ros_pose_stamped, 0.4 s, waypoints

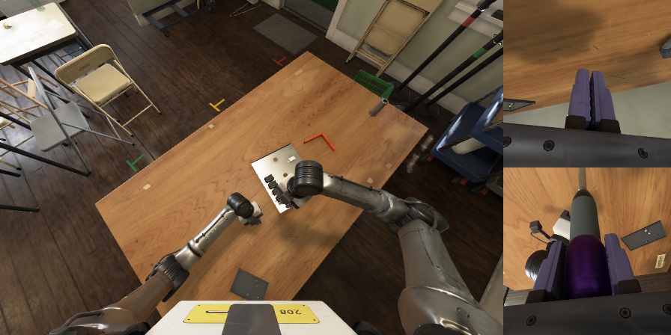R 329 -121 290, -12 16 -98, -76 -65 -1, 36. L 271 -27 64, -29 -45 -84, 48 -83 28, 2. Base. Head 0 69. Camera 216 0 883, 36 0 -93, 0 -100 0
right_pose: {position: {x: 0.3293, y: -0.1213, z: 0.2904}, orientation: {x: -0.904, y: 0.416, z: 0.089, w: 0.048}}
right_gripper: {position: 0.0360}
left_pose: {position: {x: 0.2715, y: -0.0268, z: 0.0637}, orientation: {x: 0.936, y: 0.212, z: -0.200, w: 0.196}}
left_gripper: {position: 0.0017}
base: {forward: 0.0000, left: 0.0000, turn_left: 0.000}
head: {pan: 0.002, tilt: 1.200}

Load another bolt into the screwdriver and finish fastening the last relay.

right_pose: {position: {x: 0.3305, y: -0.1091, z: 0.2974}, orientation: {x: -0.814, y: 0.566, z: 0.106, w: 0.070}}
right_gripper: {position: 0.0001}
left_pose: {position: {x: 0.3640, y: -0.0347, z: 0.0694}, orientation: {x: 0.827, y: 0.395, z: -0.339, w: 0.213}}
left_gripper: {position: 0.0001}
base: {forward: -0.0001, left: 0.0000, turn_left: 0.000}
